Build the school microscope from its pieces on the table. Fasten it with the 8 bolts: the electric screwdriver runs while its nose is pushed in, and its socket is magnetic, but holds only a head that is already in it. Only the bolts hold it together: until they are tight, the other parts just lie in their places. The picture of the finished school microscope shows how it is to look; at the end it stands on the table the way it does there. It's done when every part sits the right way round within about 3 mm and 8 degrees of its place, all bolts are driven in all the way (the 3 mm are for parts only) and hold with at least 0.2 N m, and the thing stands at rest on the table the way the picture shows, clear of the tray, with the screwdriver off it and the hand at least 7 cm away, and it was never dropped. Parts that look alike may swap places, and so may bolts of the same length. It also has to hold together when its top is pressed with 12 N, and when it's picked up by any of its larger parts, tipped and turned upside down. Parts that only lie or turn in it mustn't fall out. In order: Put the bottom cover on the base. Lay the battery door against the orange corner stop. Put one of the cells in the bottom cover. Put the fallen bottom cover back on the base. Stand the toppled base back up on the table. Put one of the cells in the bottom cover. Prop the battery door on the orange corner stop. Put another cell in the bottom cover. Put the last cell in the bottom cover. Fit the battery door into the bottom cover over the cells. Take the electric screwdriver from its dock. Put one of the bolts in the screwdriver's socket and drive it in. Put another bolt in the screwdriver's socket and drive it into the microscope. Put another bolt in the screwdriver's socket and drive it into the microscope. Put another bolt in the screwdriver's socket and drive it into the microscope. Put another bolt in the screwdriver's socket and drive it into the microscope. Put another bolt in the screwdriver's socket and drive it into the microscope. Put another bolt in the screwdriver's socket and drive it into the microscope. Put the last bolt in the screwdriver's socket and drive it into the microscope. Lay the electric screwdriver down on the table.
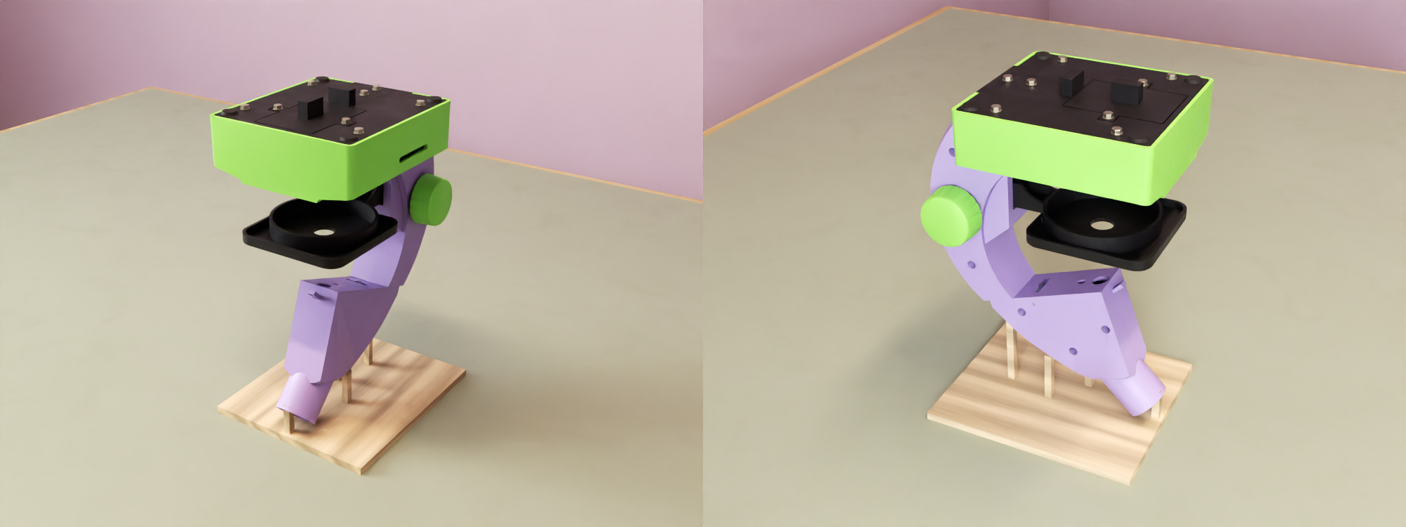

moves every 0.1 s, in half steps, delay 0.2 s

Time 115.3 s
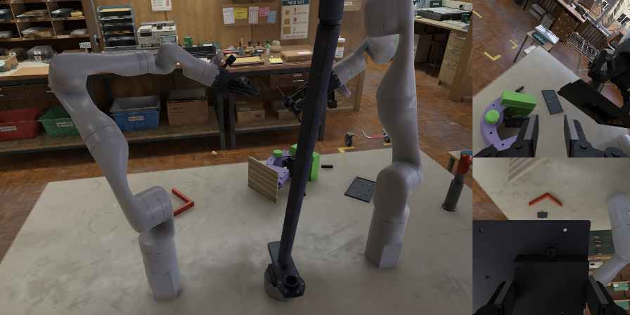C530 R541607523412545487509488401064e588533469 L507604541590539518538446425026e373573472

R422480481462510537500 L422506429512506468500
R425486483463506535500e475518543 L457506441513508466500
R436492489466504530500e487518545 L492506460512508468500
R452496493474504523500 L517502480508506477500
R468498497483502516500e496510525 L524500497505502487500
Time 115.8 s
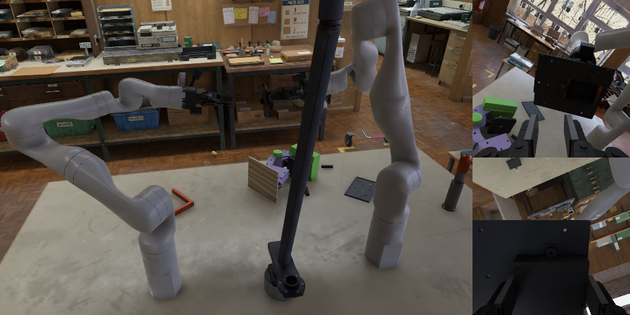C530 R520600518402511485509458410064e583537478 L490605524598509515518448416026e349609464

R483498498 L518500500
hold
hold
R501500498
hold
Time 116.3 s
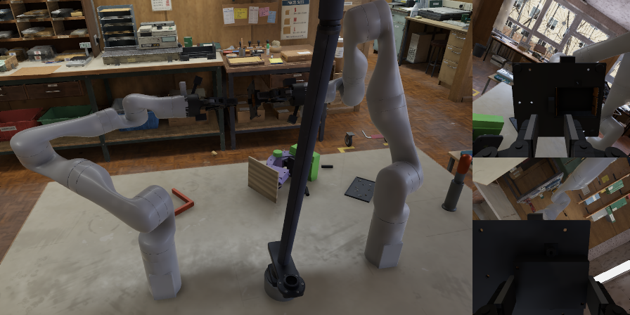C530 R514600517401500486512450414064e582539481 L494605522599501514512450414026e350616468

L500500500501500498500
hold
hold
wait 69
L504500500
L513500500
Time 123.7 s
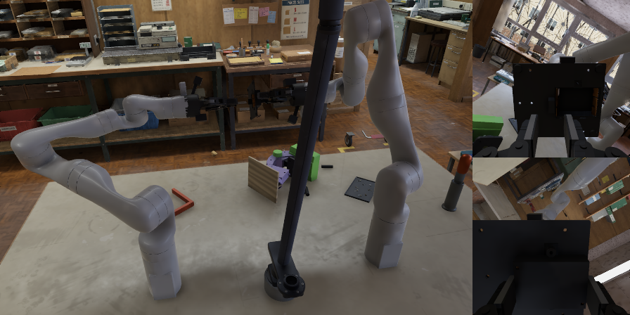C530 R514600517401500486512450414064e582538481 L494605522599500514512450414026e350617468

L524502501498500499496
L535502503
L540502501501500498500
L536502501
L527502505
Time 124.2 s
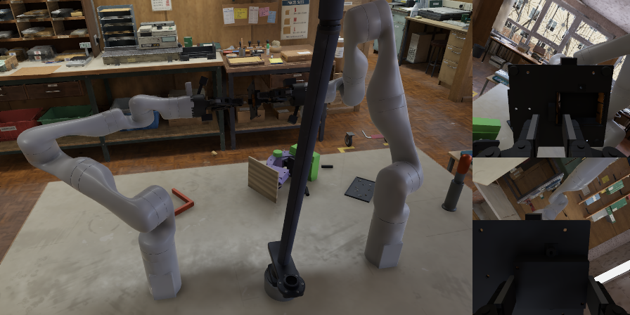C530 R514600517401500486512450414064e582538481 L501605523599499514511450414023e353616474

L520500504500500500500
L515500501
hold
hold
L500500500500500500478
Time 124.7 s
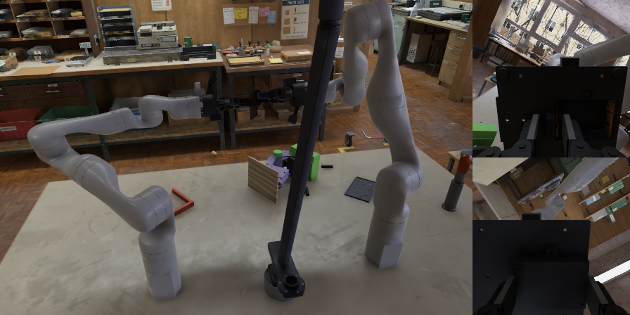C530 R514600517401500486512450414064e582538481 L506606524599499514511450414023e356616479

hold
hold
hold
hold
hold
hold
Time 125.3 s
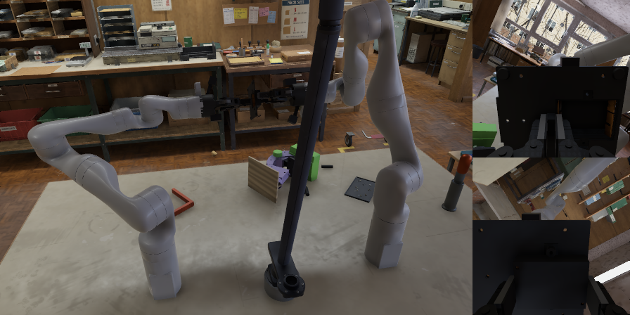C530 R514600517401500486512450414064e582538481 L506606524599499514511450414007e356616479

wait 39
R500500500500500500515
hold
hold
hold
hold
hold
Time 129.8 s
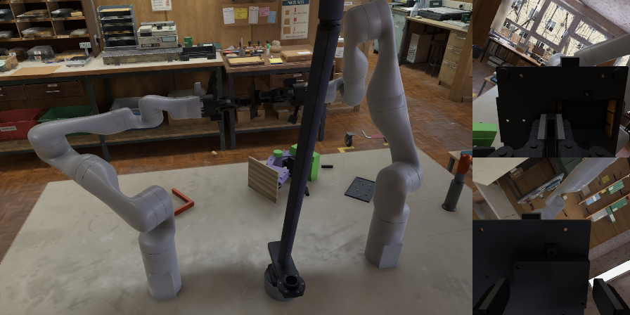C530 R514600517401500486512450414079e582538481 L506606523599499514511450414007e356616479

R504500500
R515500501
R536500505e527498510 L496500500
R562498506e551496516 L483500498
R586494505504500500500e568494513 L464502495499500506500
R596488499519500503500e577492505 L441504487497498519500
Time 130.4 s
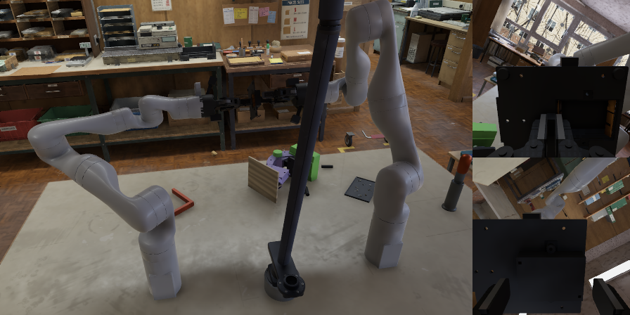C530 R520600518401500486512450414079e588538483 L506606523599499514511450414007e355616477

R599480489529498504500e582490491 L424506480497498532500
R598476482536498505500e578488480 L416508478495498543500
R598474482537498506500e570492478 L415508477494498549500
R600480483540498505500 L415508477494498554500
R601488488542498506500 L415508477493496555500e556368407
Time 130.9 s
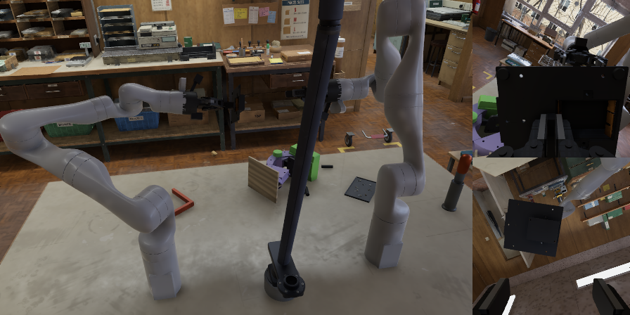C530 R545595516401499487513470405079e608535479 L487607519596524516526452416007e353587451

R595504501544496507500e556514523 L417506477494498554500
R588520513544496507500e573522532 L420506476493498551500
R582540525544496507500e588534542 L417506477492498553500
R578558537544498507500e603546548 L413506476492498557500
R569570548541498508500e614558549 L407506475491498559500
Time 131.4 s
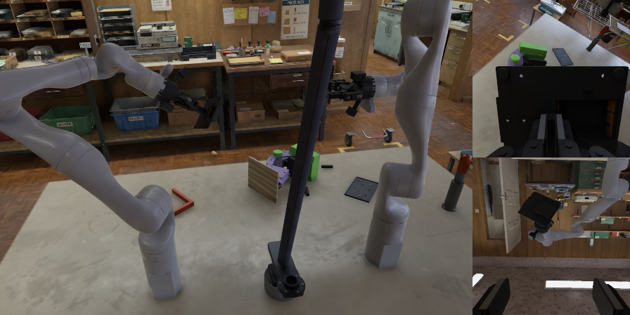C530 R571596515401499486514510402079e625539484 L464609513573566517549466420007e368559430

R560574552541498508460e615568543 L403506473492496557500
R551578554542500506460e614576538 L405504474492496557500
R545582556542500506460e597580538 L411504475492498554500
R535584557542500506460 L431502481493498544500
R526586557542502506500 L452502488495498531500
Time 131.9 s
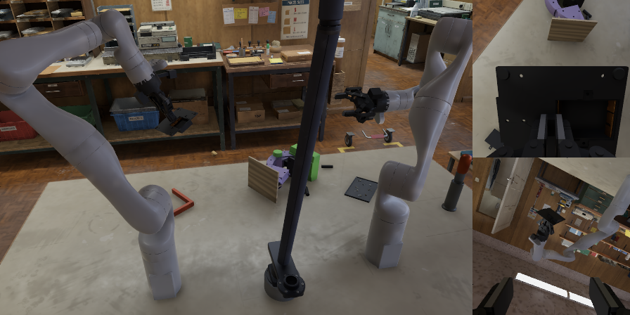C530 R587616529401498484513549414052e655558496 L439610506531594513563490423007e389542422

R515586558539502507500 L474500493497500519500
R507588560539500507500
R501588562539500507500
R498588563540502505500
R498586563540502505500
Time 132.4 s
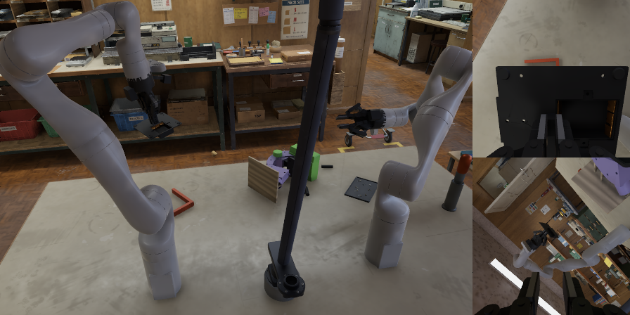C530 R593639545401497483508579439024e666583512 L430611503512599510564500423007e395539421

R504584565539502507500
R502586564539502507500
R497588562539502507500
R480578546537502506500
R464566526535502507500
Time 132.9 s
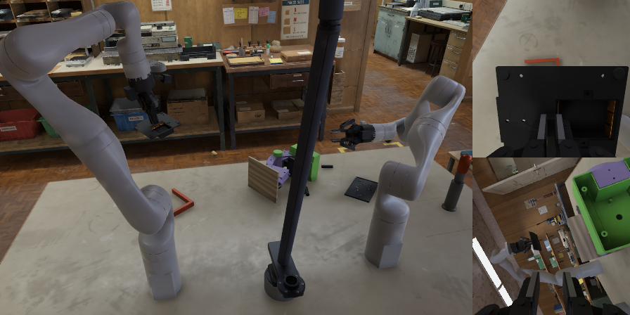C530 R593663562402497483502596472024e668611524 L430611503512599510564500423007e395539421

R458544511527502505500
R466524500517500502500
R482506500509502500500
hold
hold
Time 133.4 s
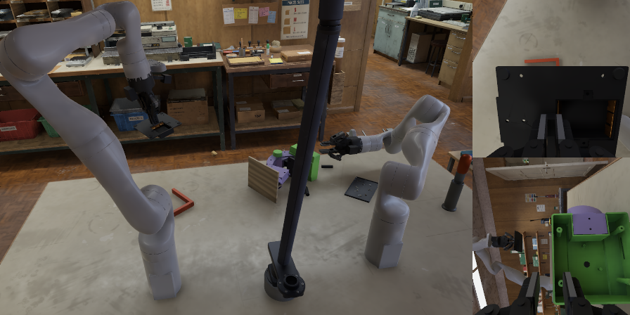C530 R585676567402497482497600497024e665621528 L430611503512599510564500423007e395539421

hold
hold
hold
hold
hold
hold
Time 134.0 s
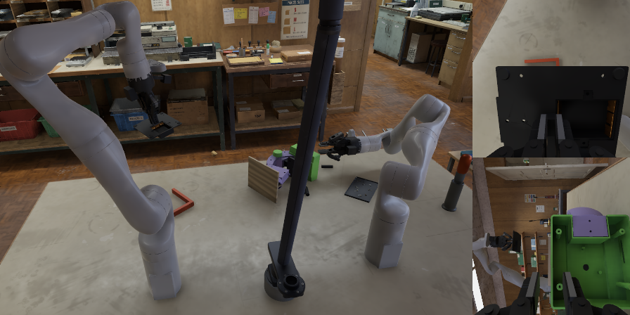C530 R585676567402497483497600497024e665621528 L430611503512599510564500423007e395539421

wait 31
R497500501500500500494
R487500500
R471500498
R458500498
R454500498500502500500
R459500496
R468500497
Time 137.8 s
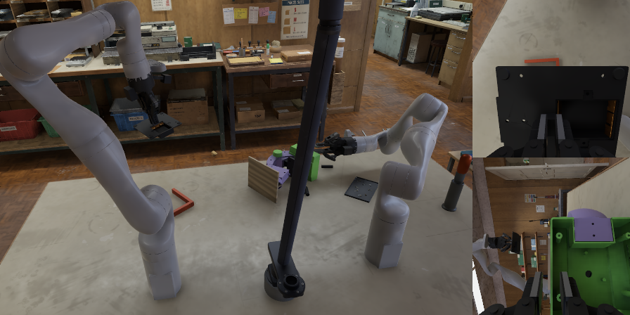C530 R578676567402496483497600497018e663619529 L430611503512599510564500423007e395539421

R472500497
R472500497
R475500496
R478498495
R480498496
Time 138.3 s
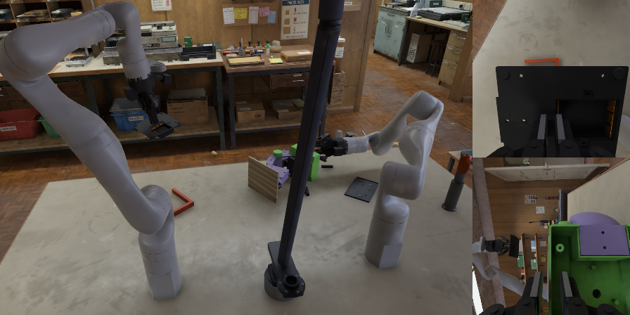C530 R569676566401496484497600497018e660618531 L430611503512599510564500423007e395539421

R483498498
hold
hold
R500500500500500500482
hold
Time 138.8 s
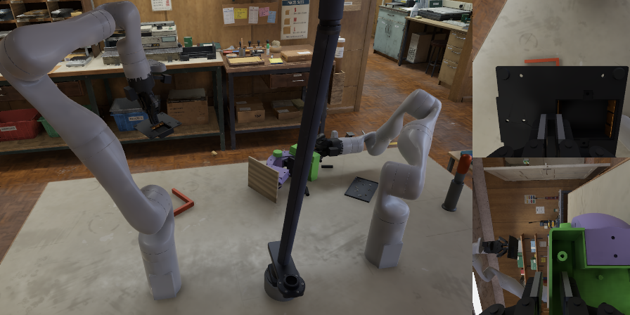C530 R565675565401496484497600497018e659617531 L430611503512599510564500423007e395539421

hold
hold
hold
hold
hold
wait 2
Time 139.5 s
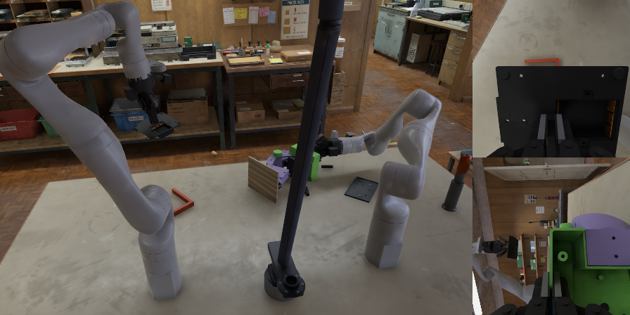C530 R565675565401497484497600498002e659617531 L430611503512599510564500423007e395539421

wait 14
R500498500500500500500
R498494499501500498500
R496488498503500495500
R493478496506500494500
R490472493507500490500
R488468489508500489500
R486466488510500490500
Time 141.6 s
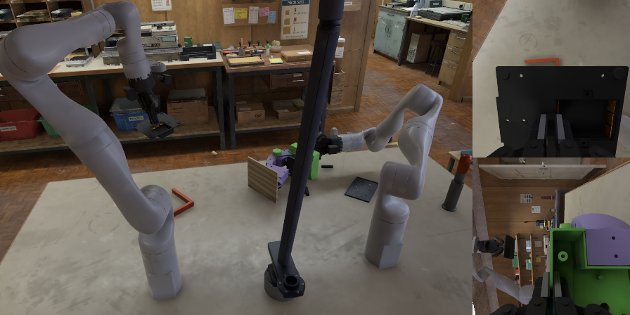C530 R564672564401502484502600502002e658609530 L430611503512599510564500423007e395539421

R484466487510500490500
R486468488508500489500
R487472491507498490500
R489478492506498492500
R490484493503500495500
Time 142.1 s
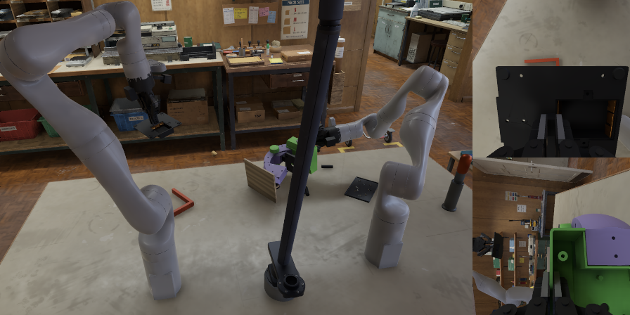C530 R560664561402514485513599511002e655593525 L430611503512599510564500423007e395539421

R497490494501500498500
hold
hold
hold
hold
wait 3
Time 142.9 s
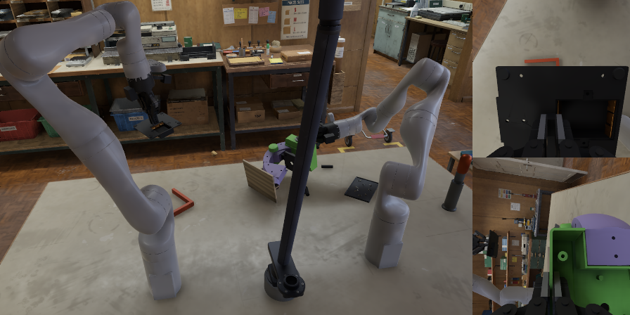C530 R558662560403518485516598513002e654588524 L430611503512599510564500423007e395539421

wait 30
R496496498501500498500
R493490496503500495500
R486482492505500491500
R479474484507500488500
R473468479510500485500
R468464474512500482500
R467464473512498482500
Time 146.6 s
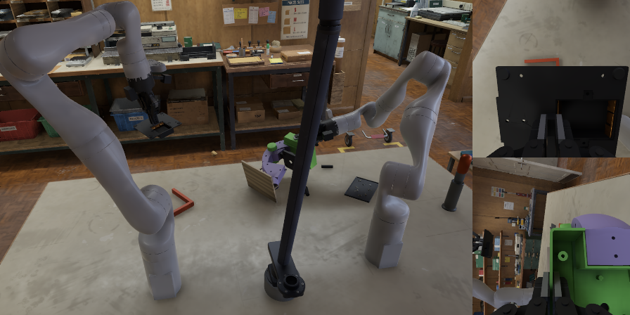C530 R555657558404526486523596518002e650576518 L430611503512599510564500423007e395539421

R465466472512498482500
R465468472513500480500
R461470470513500480500
R458470469515500481500
R459474467515500481500
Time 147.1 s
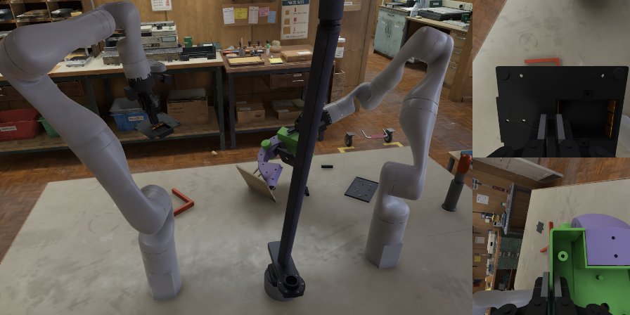C530 R546648550411544491540586531002e637555505 L430611503512599510564500423007e395539421

R459476467514500482500
R461480468512498482500
R458482469513498480500
R456484468515500481500
R456486468515500481500
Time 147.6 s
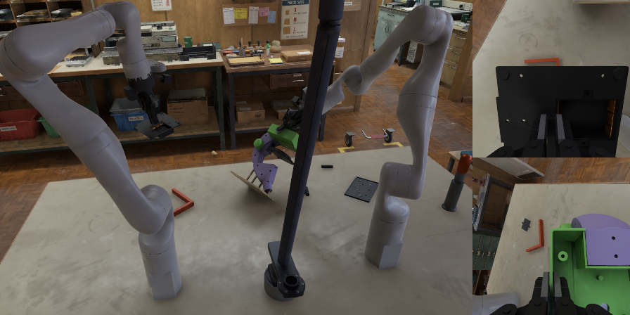C530 R535641542420560498554573542002e622540488 L430611503512599510564500423007e395539421

R456490468515500481500
R455494465515500481500
R455496465514502482500
R456500468512502482500
R458502469514500482500
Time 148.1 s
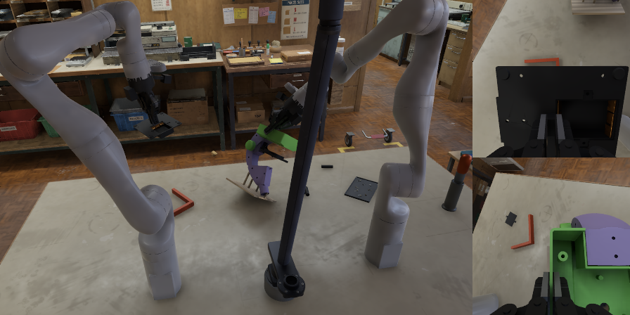C530 R523638533433574507566555551002e610533472 L430611503512599510564500423007e395539421

R462504469513500484500
R465506472513500484500
R466506475512500486500e464496474
R467506478510500485500
R469508477509500487500e463498480
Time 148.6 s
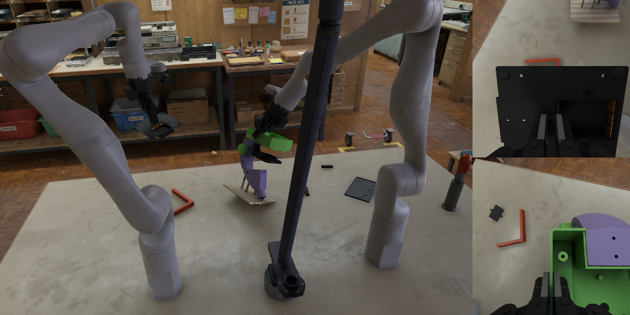C530 R512638524446582517574537556002e600530462 L430611503512599510564500423007e395539421

R470510475511500488500
R470512475512500486500e462500482
R469514477512500486500
R468514479509500487500
R468516479509500487500e456506488
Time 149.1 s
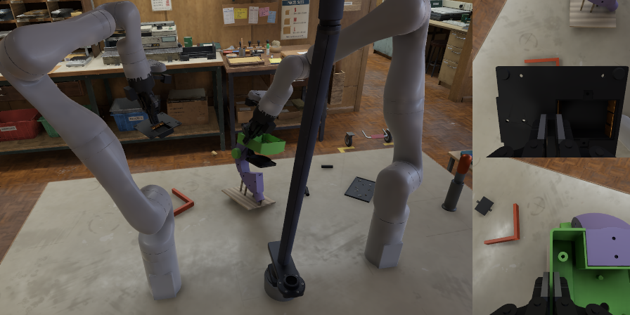C530 R503641518457587525578521559002e591530457 L430611503512599510564500423007e395539421

R472514481509500487500
R477514483510500490500
R482512488506500492500
R485510490506500494500
R489510492506500494500
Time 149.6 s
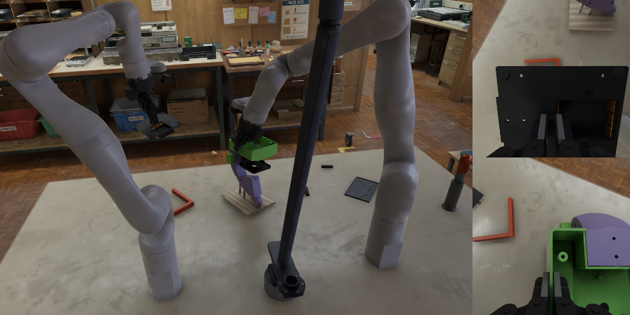C530 R496644512467588533580507560002e581532455 L430611503512599510564500423007e395539421

R489508494505500496500
R490506497503500495500
R494504499
R496504498503498499500
R498504499
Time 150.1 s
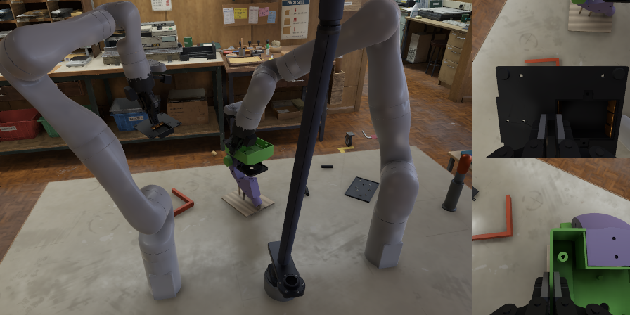C530 R493646510472589537580501560002e576533454 L430611503512599510564500423007e395539421

hold
R500500504500500500500
hold
hold
hold
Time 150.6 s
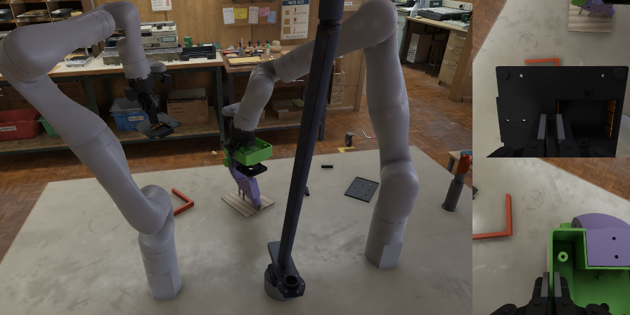C530 R492646509472589537580500560002e576533453 L430611503512599510564500423007e395539421

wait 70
R499502502500500500514
R499502502500500500512
hold
hold
hold
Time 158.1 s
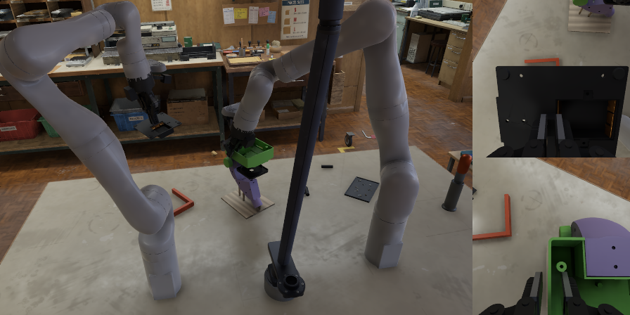C530 R492647510472589537580500560020e575533453 L430611503512599510564500423007e395539421

hold
R502494496 L505500503
R506484494 L516500504
R508470489 L536502505
R513458484 L559506509
